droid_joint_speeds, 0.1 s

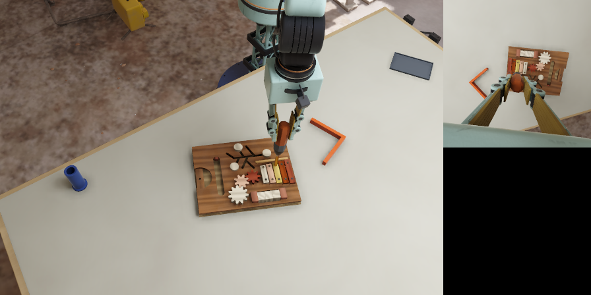R joints 37 49 104 0 26 -10, 649 -465 222, 2 -1 -100, -46 -89 0, 33. Torso joints 295. Base. Camera 1098 -937 1103, -47 29 -83, 54 84 -1

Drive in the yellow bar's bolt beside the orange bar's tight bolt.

[0.00, 0.00, 0.02, 0.00, -0.02, 0.00, 1.00, 0.000, 0.000, 0.000, 0.00]
